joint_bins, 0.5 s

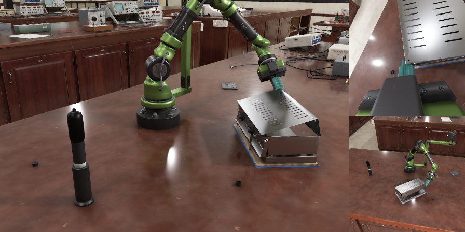R joints -50 28 3 105 -75 67 127, 380 255 128, 60 -34 -72, -72 -63 -29, 0. Camera 789 -906 479, -58 74 -35, 79 62 0

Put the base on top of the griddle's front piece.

128 130 128 127 128 129 127 0
